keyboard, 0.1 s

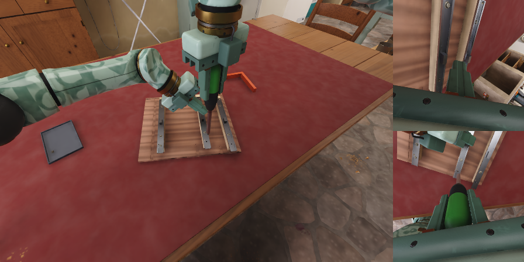R 33 224 302, 0 100 0, 79 0 61, 30. L 21 367 392, 69 72 3, 72 -69 4, 0. Base. Head -8 50. Camera 1203, 0 77 64, 100 0 0

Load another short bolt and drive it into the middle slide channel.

R> a1 f7 x10 L> f5
